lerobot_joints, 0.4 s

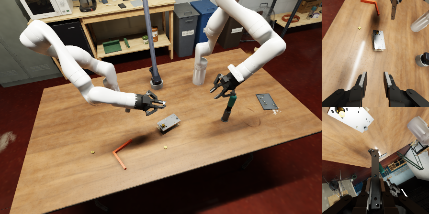R joints -40 38 -54 114 -47 44 -93, 436 -76 270, -1 87 -48, -84 25 47, 14. L joints 6 25 22 91 -40 89 -83, 464 220 291, -16 -58 -80, -92 -20 33, 31. Camera 1001 -186 923, -64 13 -76, 26 96 -5
{"right_j1.pos": -39.6, "right_j2.pos": 38.0, "right_j3.pos": -54.4, "right_j4.pos": 114.2, "right_j5.pos": -46.6, "right_j6.pos": 44.2, "right_j7.pos": -92.9, "right_grip.pos": 17, "left_j1.pos": 6.0, "left_j2.pos": 24.8, "left_j3.pos": 21.7, "left_j4.pos": 91.1, "left_j5.pos": -39.9, "left_j6.pos": 88.6, "left_j7.pos": -82.8, "left_grip.pos": 37}

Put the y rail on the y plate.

{"right_j1.pos": -40.4, "right_j2.pos": 57.9, "right_j3.pos": -62.7, "right_j4.pos": 116.7, "right_j5.pos": -59.7, "right_j6.pos": 34.6, "right_j7.pos": -73.1, "right_grip.pos": 0, "left_j1.pos": 0.1, "left_j2.pos": 36.8, "left_j3.pos": 13.4, "left_j4.pos": 94.0, "left_j5.pos": -57.8, "left_j6.pos": 95.4, "left_j7.pos": -72.3, "left_grip.pos": 37}
